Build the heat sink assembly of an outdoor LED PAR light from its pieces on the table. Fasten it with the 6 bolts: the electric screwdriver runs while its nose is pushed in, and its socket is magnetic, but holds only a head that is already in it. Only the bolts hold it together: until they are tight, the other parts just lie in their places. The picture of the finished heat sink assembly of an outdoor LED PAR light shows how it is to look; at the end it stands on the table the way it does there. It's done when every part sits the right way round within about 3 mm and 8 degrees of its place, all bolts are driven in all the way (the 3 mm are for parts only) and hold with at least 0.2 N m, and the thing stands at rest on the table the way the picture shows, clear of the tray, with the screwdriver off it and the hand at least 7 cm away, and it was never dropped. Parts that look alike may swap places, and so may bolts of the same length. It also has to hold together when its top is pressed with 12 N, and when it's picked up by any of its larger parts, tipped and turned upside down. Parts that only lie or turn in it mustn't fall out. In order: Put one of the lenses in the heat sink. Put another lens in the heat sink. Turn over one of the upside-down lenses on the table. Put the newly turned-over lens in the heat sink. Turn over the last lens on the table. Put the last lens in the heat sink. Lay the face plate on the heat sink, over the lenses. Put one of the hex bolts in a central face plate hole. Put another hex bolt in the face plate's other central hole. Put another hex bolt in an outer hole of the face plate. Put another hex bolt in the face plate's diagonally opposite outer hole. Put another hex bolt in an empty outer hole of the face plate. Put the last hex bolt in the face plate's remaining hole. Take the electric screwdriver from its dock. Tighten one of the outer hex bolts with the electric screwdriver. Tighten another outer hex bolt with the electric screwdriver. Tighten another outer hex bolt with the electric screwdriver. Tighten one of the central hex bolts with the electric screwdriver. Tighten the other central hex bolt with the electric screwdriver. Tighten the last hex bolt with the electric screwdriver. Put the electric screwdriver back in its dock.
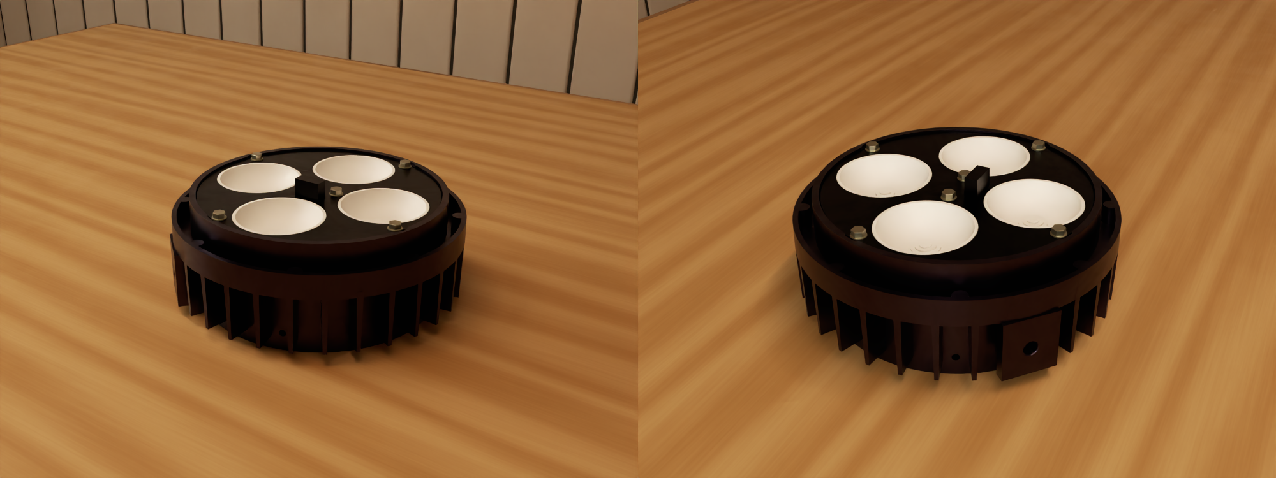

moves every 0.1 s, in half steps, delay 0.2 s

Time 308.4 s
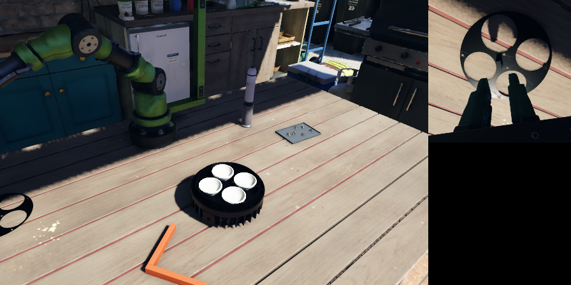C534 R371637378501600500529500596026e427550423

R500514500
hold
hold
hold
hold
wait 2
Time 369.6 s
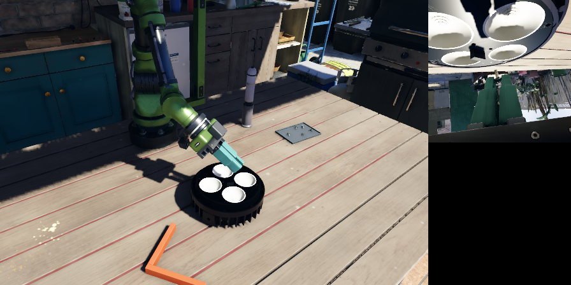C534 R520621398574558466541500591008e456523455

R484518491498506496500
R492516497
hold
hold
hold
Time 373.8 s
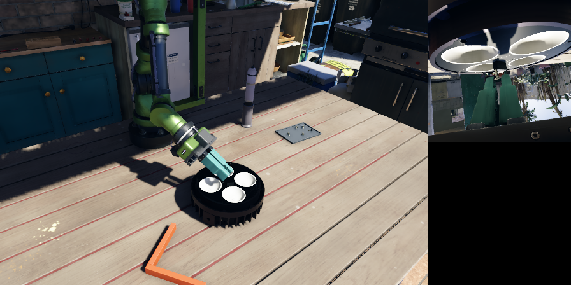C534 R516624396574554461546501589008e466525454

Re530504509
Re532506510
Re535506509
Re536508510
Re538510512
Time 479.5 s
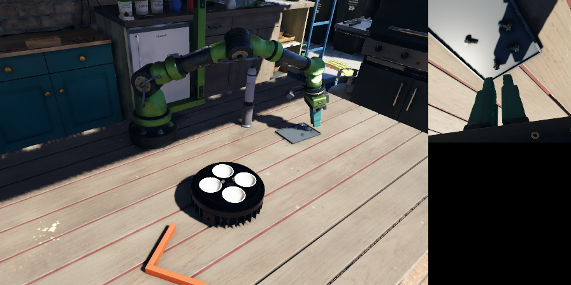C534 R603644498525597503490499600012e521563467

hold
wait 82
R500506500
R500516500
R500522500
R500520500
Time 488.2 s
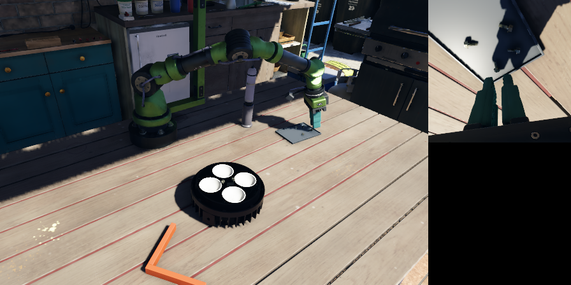C534 R603645498525597503490499600012e522564467

R498516499500498500500
hold
hold
hold
hold
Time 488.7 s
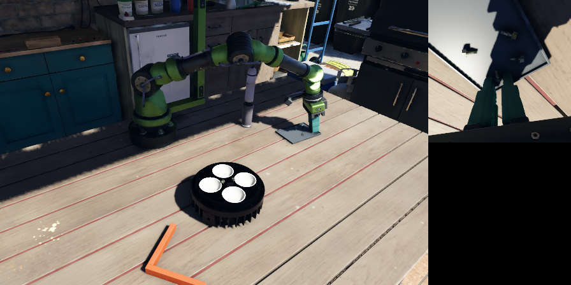C534 R603649498525597503489499599012e522565467

R502500501500500500488
hold
R500500500
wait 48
R500492500
R500476500
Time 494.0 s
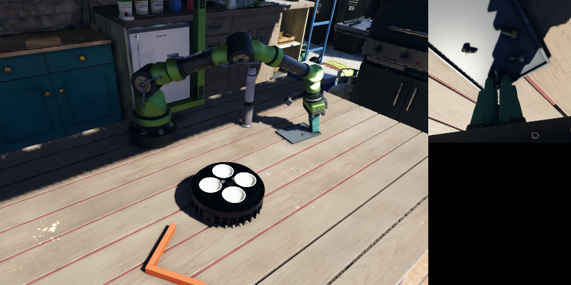C534 R603649498525597503489499599008e522566467

R500458500e491484496
R499442494498502499500
R495434479497506498500
R486432454496514495500
R475440427492522490500
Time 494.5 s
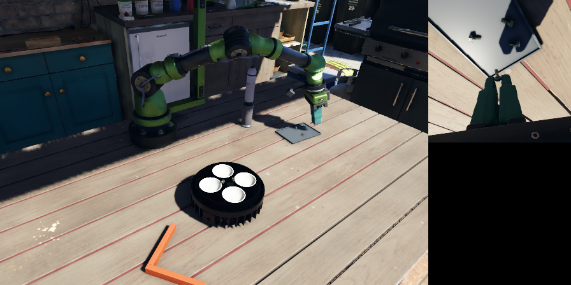C534 R603636496527596502491501600008e519559466

R469458411491528489500
R465476406489530488500e450450473
R460482402489532488500
R455484406489532488500
R452486407489532488500
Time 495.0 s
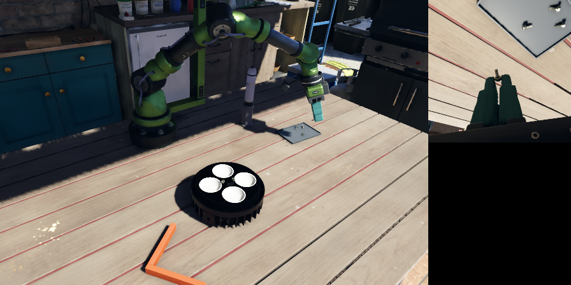C534 R594625472536592485518509598008e505543459

R451488408487532487500
R449490412487532487500
R448492416489534488500
R449492419489534488500
R447492422487532487500
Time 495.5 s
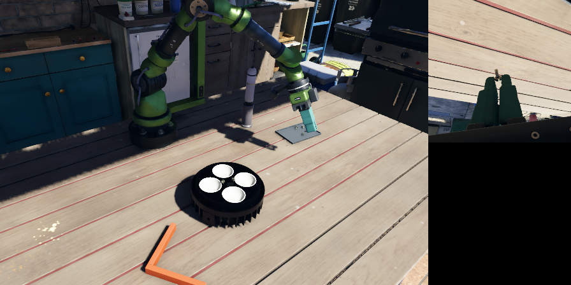C534 R579622445539584462552515584008e492533460

R446494424487532487500e474484506
R447494425489532488500
R446496424489532488500
R446496427489532485500
R444496430489534485500
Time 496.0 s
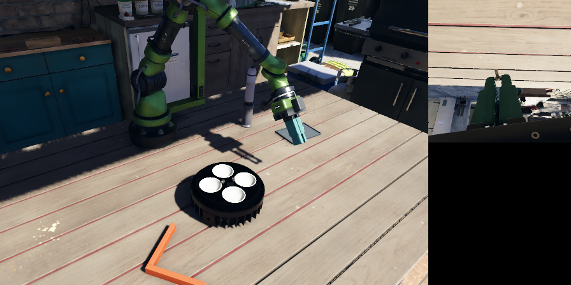C534 R566620426535574443574515565008e485528463

R443498432487534487500
R444502433487532487500
R445502435489532488500
R445502443489532488500
R447502449491528489500
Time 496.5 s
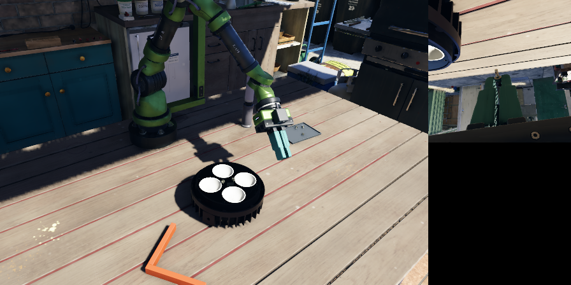C534 R550620407524563426592509538008e484528462

R453504456491524489500
R459506464492522490500
R466510472493518493500
R473514479496512495500
R484518489498506496500
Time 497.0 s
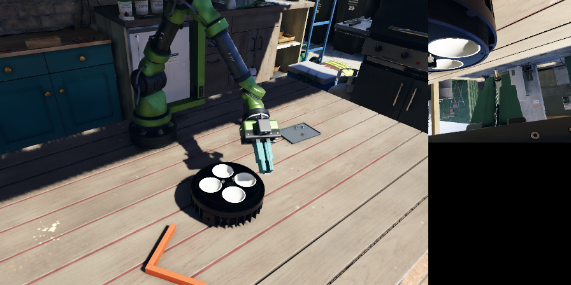C534 R537622395511554417599501514008e485529459

R492516497498504499500
hold
R500502500
hold
hold
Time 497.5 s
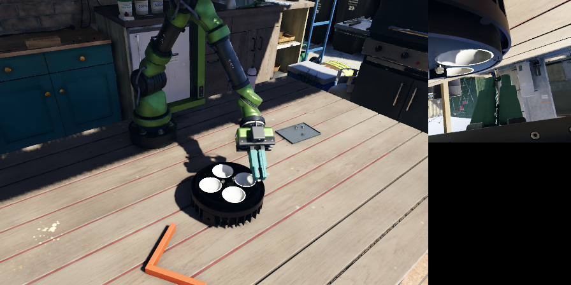C534 R536625394510554416599500512008e487531458

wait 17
R500500500498500499500
R500504500491500499500
R499506502486500500500
R499506504484500499500
R501504503481500496500
R501504503480500498500
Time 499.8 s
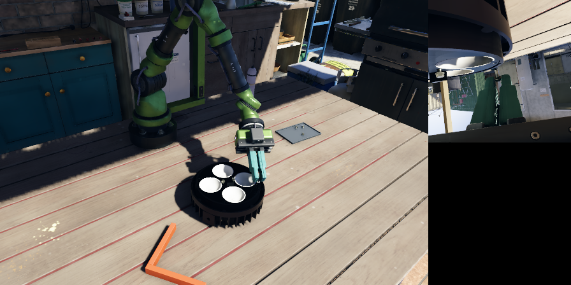C534 R535626394510546412599501512008e491533458

R499504504480500498500
R499504504482500498500
R499504502
R500504500
R499502497
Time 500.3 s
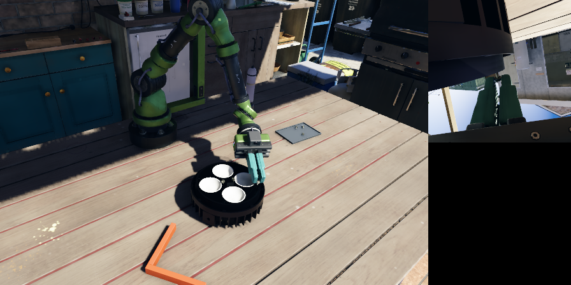C534 R535627395511531406599500512008e499538459

R501502496
R501502496498500499500
R501500498497500501500
R500500500494500501500
R499500502493500500500
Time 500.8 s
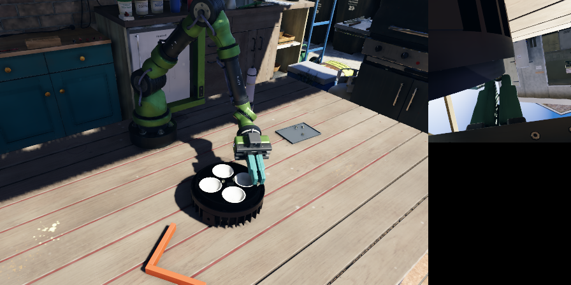C534 R535627394511530405599500512008e499539458

R499500502491500499500
R501502503491500499500
R501502503491500499500
R501502503494500498500
R501504503496500499500
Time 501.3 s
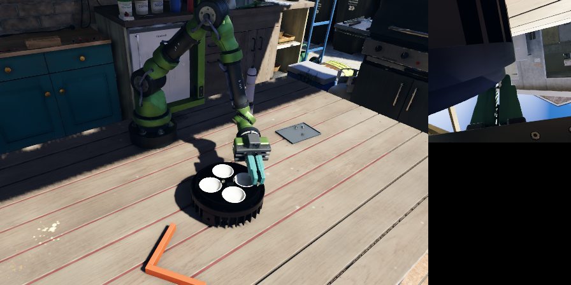C534 R535628395511522403599501512008e503542459

R499504502
hold
hold
hold
hold
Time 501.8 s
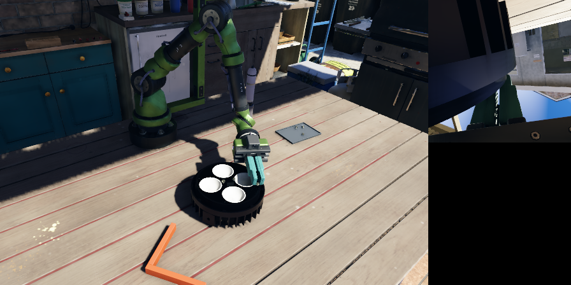C534 R535628395511520403599501512008e505543460

R500500500500500500515
R500500500500500500504
hold
hold
hold
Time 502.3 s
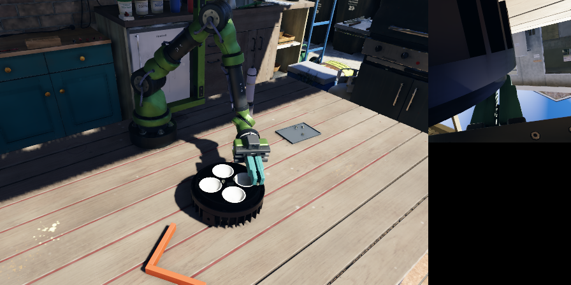C534 R535628395511520403599501512011e505543460

hold
hold
hold
hold
hold
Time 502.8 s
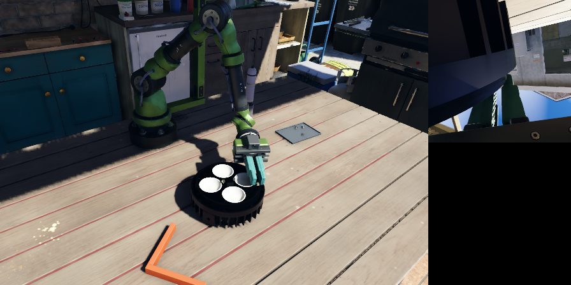C534 R535628395511520403599501512012e505543460

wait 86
R500498500
R500484500
R503472502
R515470513509500501500
R530476528520502502500
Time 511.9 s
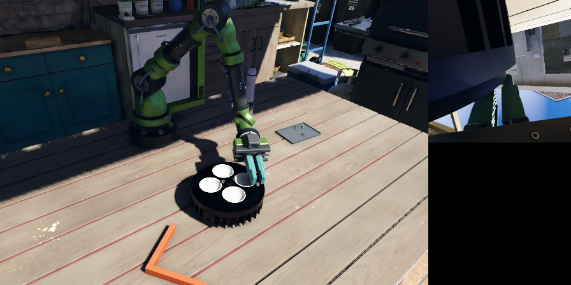C534 R535626395511520403599501512012e502540460

R542486541528504502500
R549496553531502504500
R548500557534502504500
R549504560535504502500
R548506564535504502500
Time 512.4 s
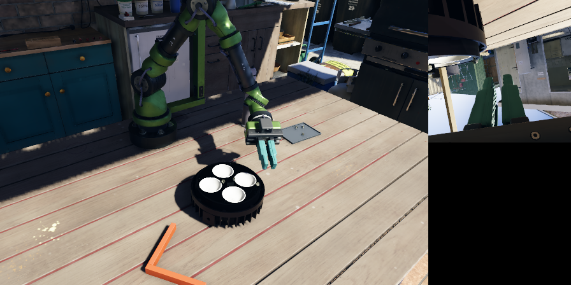C534 R547621407508545411600501510012e495534463

R547508569535502502500
R546508571537502503500
R543508571537502503500
R543506571535504502500
R541506572535504502500
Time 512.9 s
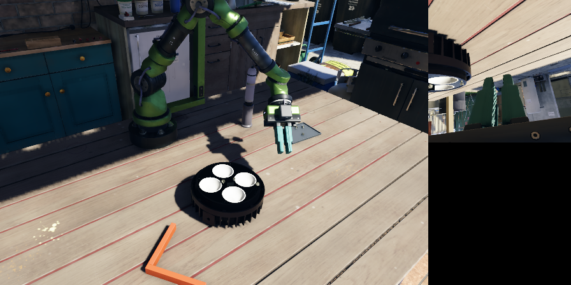C534 R560623427505573431600501507012e495534463

R542508573535502502500e519518484
R543508575535502502500
R544508577535504502500
R545508582536504500500
R544508584534504499500
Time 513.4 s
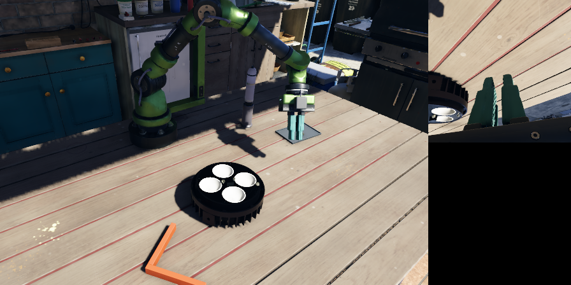C534 R570625445501590456600501504012e502540461

R545508587534502499500
R543510590536502500500
R540510593536504500500
R540512598534504499500e534542499
R540514598536502498500
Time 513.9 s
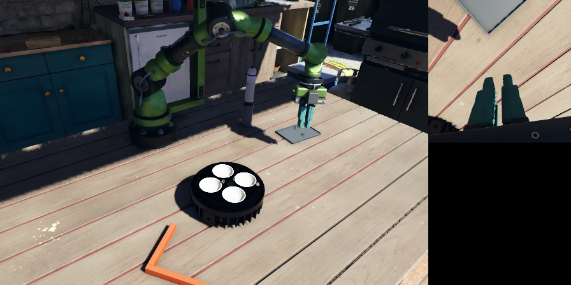C534 R583627473499600492600501501012e511549461

R537518591533504498500
R533524583530504499500
R524534567526502498500
R517540550518502498500
R510542531510502500500
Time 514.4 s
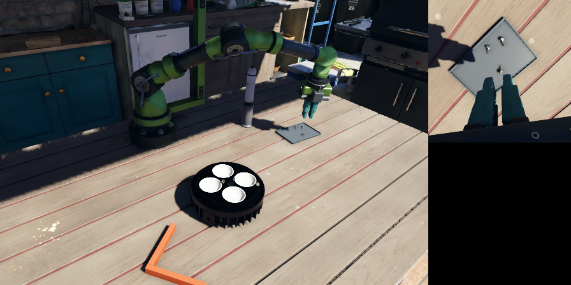C534 R592632495499598519600501498012e520562463

R505540513506500499500
R502534504
R500526500
hold
R501504498
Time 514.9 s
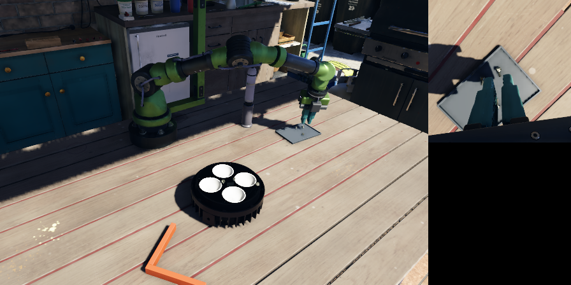C534 R594643501500596527600500498012e522567463

hold
hold
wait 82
R501500503
R501502513
R500502522500498500500
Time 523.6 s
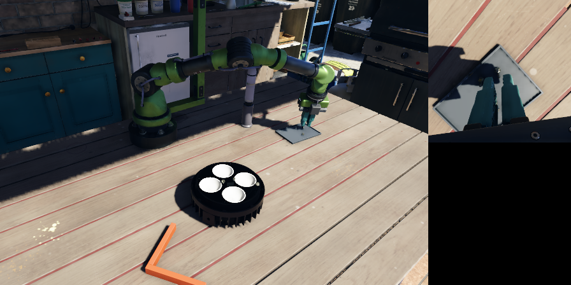C534 R594644501500596527600500498012e522568463

R499504526500496500500
R500508524
R500514517500498500500
R499518512500498500500
R500516507
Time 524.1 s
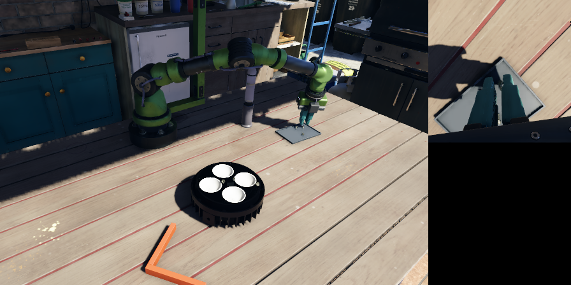C534 R594645506500596526600500500012e524569466

R501512503
hold
hold
hold
hold
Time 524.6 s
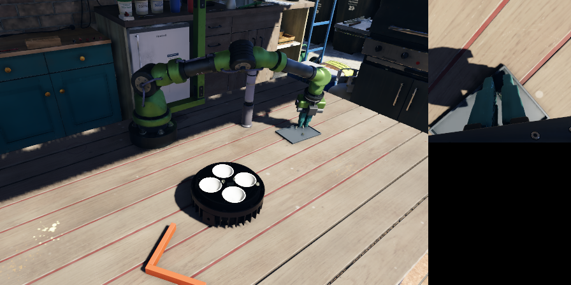C534 R594648508500596526600500501012e524571467

R500500500500500500488
hold
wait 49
R500496500
R498480499e497494493
R496462495
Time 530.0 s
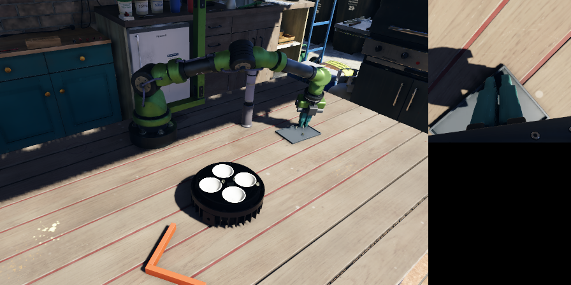C534 R594647508499596526600500501008e524571467

R489448488
R479442478503500499500
R463446455507504497500
R445454438509506497500
R437464430511506498500e431446421
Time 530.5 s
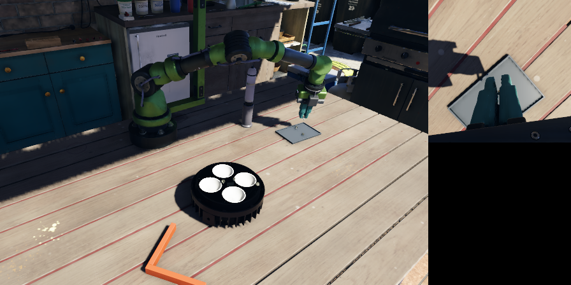C534 R589635502501596529600499499008e518560459

R432474426513508499500
R427480426514508497500
R424482426512508496500
R423484428514508497500e408474439
R424482431515508496500
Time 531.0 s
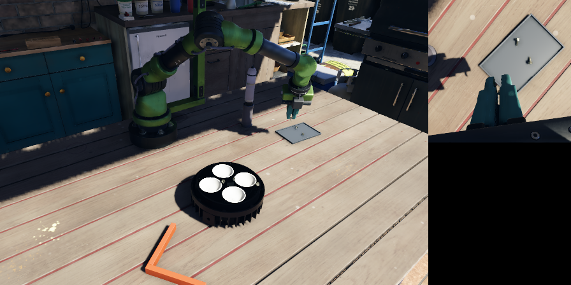C534 R568626480508591540599495490008e496546440

R423480432516510494500
R422478434518510495500e399488457
R419478435519510496500
R420480433521512495500
R431480428522512493500e401516468
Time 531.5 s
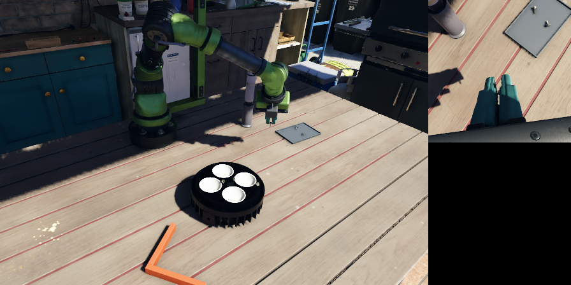C534 R546621461518583553597492479008e468542427

R441478423523514494500
R450480417525514493500
R456480412526516491500e428542470
R460482407526516491500
R458484406526516491500
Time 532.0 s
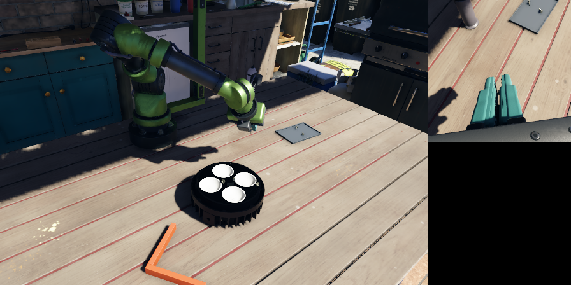C534 R532615441531569565593491465008e443549420

R454486405525516493500
R450488407525514493500e472526491
R444490413525514493500e487508498
R436492420525514493500e492502502
R429498434523514491500e488500504
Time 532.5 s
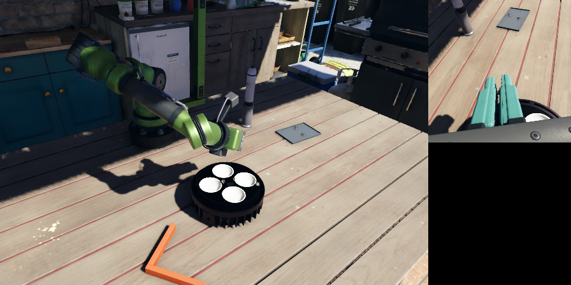C534 R517611412548547574585495448008e433557416

R426508452520514492500e488502504
R434522469518512495500e490506500
R448534484514508497500e496510495
R468542493508504498500e504512491
R484544499e512512489
